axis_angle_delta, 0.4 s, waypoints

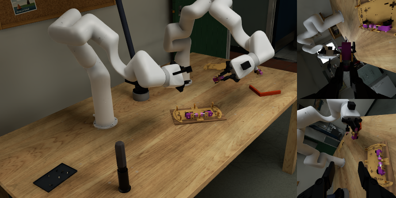R 398 -100 269, 0 96 -27, 51 -23 -83, 55. L 500 99 226, -40 -86 -30, 51 6 -86, 14. Camera 1227 -1187 815, -63 64 -44, 73 68 -6

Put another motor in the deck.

right position: 0.1 1.8 -0.5; rotation: 0.69 0.69 -0.20 0.2; gripper: 5.5
left position: -3.2 -3.5 2.3; rotation: -0.96 0.06 0.29 17.6; gripper: 0.0
